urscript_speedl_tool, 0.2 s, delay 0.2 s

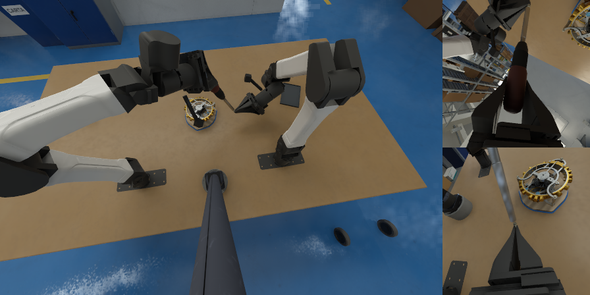R 67 527 395, -74 60 -30, -30 10 95, 1. L -33 364 378, 55 39 74, -82 43 38, 34. Camera 621, 0 92 39, 100 0 0

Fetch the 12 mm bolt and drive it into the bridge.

speedl(in_tool([0.014, -0.003, -0.006, 0.00, 0.00, 0.00]), a=5) # right
rq_move(255) # right
speedl(in_tool([0.000, 0.000, 0.000, 0.00, 0.00, 0.00]), a=5) # left
rq_move(172) # left
